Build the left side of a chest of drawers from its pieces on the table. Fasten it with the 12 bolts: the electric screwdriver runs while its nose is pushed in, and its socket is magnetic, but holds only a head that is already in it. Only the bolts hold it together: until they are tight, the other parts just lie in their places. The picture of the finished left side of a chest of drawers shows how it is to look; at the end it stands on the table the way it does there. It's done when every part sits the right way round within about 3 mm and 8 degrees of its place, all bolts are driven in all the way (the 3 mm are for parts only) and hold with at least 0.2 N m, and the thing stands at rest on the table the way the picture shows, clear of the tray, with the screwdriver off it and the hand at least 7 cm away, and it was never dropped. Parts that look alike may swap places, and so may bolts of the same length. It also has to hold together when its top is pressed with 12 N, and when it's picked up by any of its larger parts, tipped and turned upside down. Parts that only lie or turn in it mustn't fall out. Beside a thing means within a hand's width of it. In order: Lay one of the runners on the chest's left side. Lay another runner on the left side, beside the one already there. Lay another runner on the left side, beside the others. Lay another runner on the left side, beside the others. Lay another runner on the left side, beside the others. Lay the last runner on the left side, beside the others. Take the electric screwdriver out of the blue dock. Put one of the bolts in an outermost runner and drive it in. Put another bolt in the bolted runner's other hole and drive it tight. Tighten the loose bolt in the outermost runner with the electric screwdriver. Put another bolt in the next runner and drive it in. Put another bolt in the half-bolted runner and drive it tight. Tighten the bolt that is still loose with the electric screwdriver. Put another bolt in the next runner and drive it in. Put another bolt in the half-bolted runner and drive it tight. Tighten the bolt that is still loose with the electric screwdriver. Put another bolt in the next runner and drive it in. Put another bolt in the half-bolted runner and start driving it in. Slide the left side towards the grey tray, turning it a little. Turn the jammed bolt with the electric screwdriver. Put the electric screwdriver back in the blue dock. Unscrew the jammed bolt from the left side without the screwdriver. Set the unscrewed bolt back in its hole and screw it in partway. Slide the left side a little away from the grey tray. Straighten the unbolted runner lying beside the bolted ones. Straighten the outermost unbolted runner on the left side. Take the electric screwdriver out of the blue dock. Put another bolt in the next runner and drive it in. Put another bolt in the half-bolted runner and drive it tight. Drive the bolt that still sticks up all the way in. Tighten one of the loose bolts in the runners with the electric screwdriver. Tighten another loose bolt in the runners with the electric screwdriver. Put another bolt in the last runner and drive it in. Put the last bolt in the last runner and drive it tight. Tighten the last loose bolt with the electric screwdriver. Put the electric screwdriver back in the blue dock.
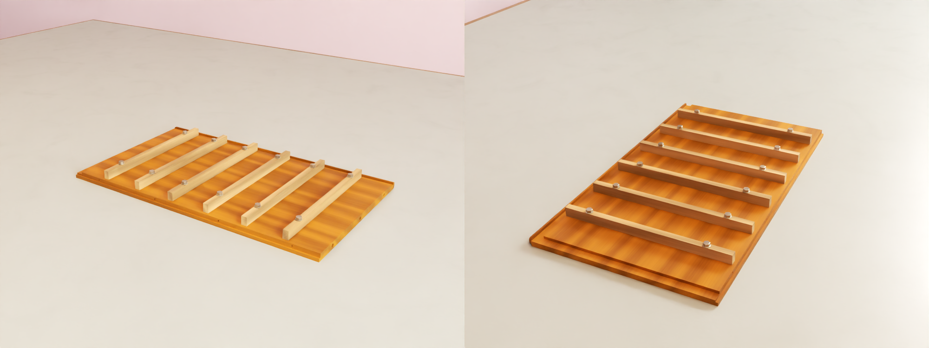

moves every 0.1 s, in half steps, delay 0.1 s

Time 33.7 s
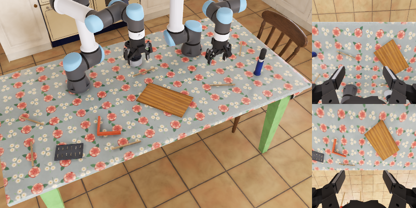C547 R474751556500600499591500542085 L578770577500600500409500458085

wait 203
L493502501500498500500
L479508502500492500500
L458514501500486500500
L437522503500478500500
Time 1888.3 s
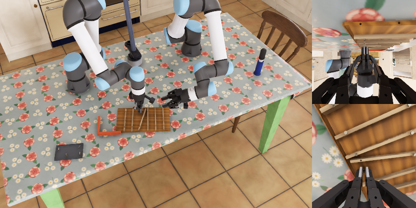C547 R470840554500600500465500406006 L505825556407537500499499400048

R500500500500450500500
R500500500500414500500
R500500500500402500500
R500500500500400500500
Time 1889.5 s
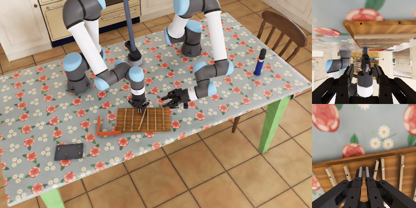C547 R471840554501600499600499494006 L505825556407537500499499400048

R500500500500402500500
R500500500500400500500
R499502502498400499500
R499502502498400499500
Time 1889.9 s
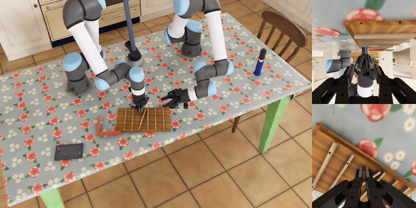C547 R471840554501600500576499565006 L505825556407537500499499400048

R499502502497400501500
R500502500499402502500
R498502499500400500500
R498502499500400500500
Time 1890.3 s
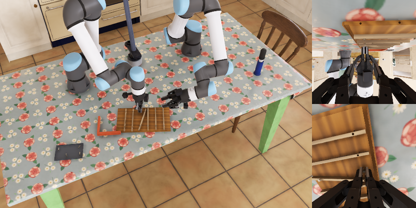C547 R471840555500600500511500599006 L505825556407537500499499400048

R498502499500402500500
R498502499500402500500
R498502499500400500500
R498502499498400499500
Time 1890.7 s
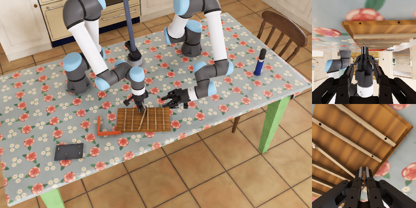C547 R471840555501600500439500579006 L505825556407537500499499400048

R499502497498400499500
R499502497499400502500
R501502498499402502500
R501502498498414499500
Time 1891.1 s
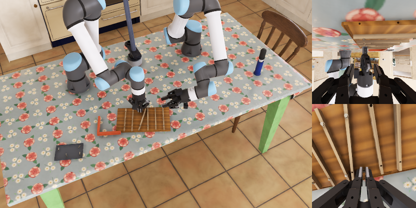C547 R470840555500600500401500515006 L505825556407537500499499400048

R500502500499452497500
hold
hold
hold
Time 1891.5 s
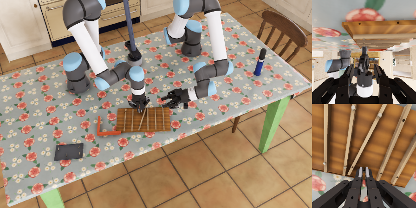C547 R470840555501600500403500475006 L505825556407537500499499400048

hold
R501502498500500500514
R501502498500500500506
R500500500500502500500
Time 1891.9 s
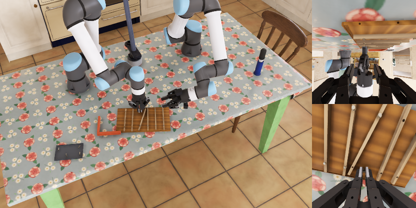C547 R470840555500600500403500474009 L505825556407537500499499400048

hold
R500498500500504500500
R500500500500536500500
R500500500500580500500
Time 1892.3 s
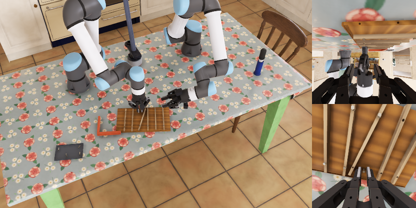C547 R470840555500600500403500476012 L505825556407537500499499400048

R500500500500604500500
R500500500500606500500
R500500500500606500500
R500500500500608500500
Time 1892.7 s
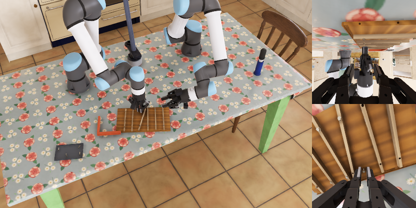C547 R470840555501600500410501544012 L505825556407537500499499400048

R500500500500608500500
R500500500500606500500
R500500500500608500500
R502500501500608500500
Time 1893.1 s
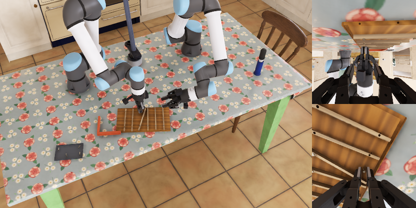C547 R470840555501600500471501596012 L505825556407537500499499400048

R502500501500606500500
R500500500500606500500
R498500499500608500500
R500500500500608500500
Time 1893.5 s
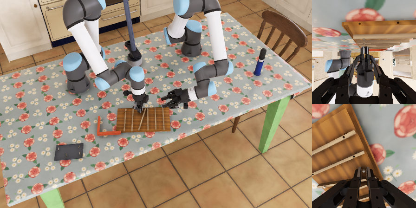C547 R471840555501600499550500587012 L505825556407537500499499400048

R500500500500606500500
R500500500500606500500
R500500500501606498500
R500500500501608498500
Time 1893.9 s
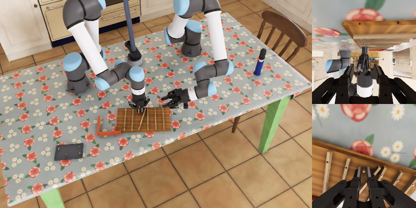C547 R471840555500600499597500523012 L505825556407537500499499400048

R500500500500608500500
R500498500500606500500
R500500500500608500500
R500500500500608500500
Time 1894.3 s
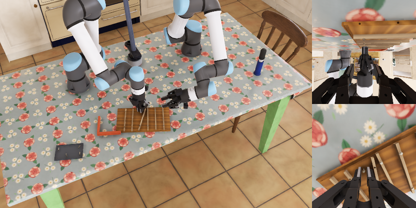C547 R471840555501600499583499445012 L505825556407537500499499400048

R500500500500606500500
R500500500500606500500
R500500500500608500500
R500500500500604500500
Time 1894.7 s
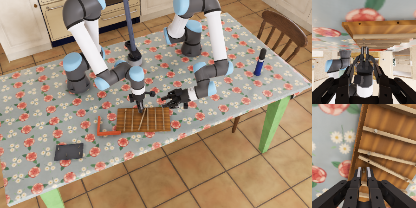C547 R471840555500600499517499401012 L505825556407537500499499400048

R500500500500570500500
R500500500500528500500
hold
hold
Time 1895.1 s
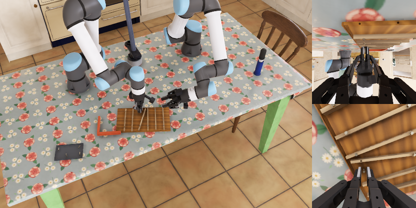C547 R471840555500600499465500406012 L505825556407537500499499400048

hold
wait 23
R500500500500500500488
hold
hold
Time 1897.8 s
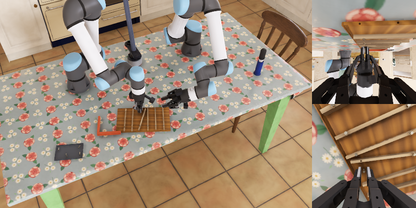C547 R471840555500600499465500406010 L505825556407537500499499400048

hold
hold
hold
hold
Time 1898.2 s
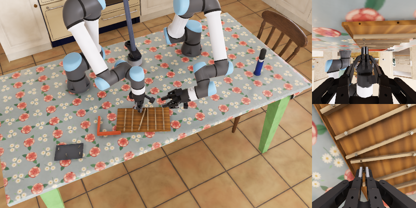C547 R471840555500600499465500406006 L505825556407537500499499400048

hold
hold
hold
hold
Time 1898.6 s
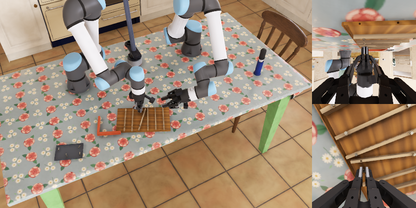C547 R471840555500600499465500406006 L505825556407537500499499400048

hold
hold
R500500500500484500500
R500500500500446500500
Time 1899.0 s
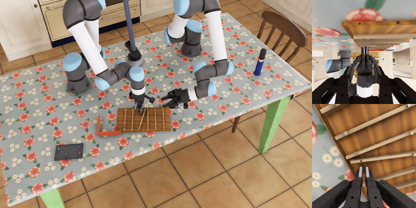C547 R471840555500600499465500406006 L505825556407537500499499400048

R500500500500414500500
R500500500500402500500
R500500500500400500500
R500500500500402500500
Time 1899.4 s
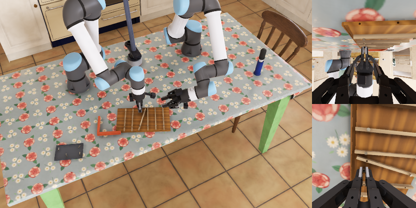C547 R471840555500600499521499402006 L505825556407537500499499400048

R500500500500400500500
R500500500500400500500
R500500500500400500500
R500500500500400500500
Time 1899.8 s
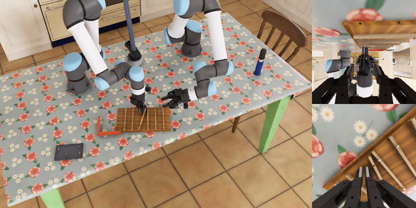C547 R471840555501600499582499443006 L505825556407537500499499400048

R500500500500400500500
R500500500500402500500
R498500499499400502500
R498500499499400502500
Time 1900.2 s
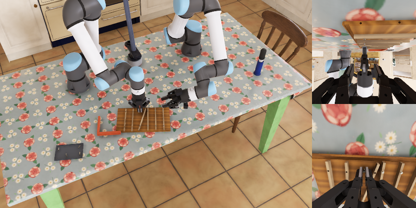C547 R471840555501600500599499515006 L505825556407537500499499400048

R500500500500400500500
R500500500498400499500
R500500500498400499500
R500502500500402500500
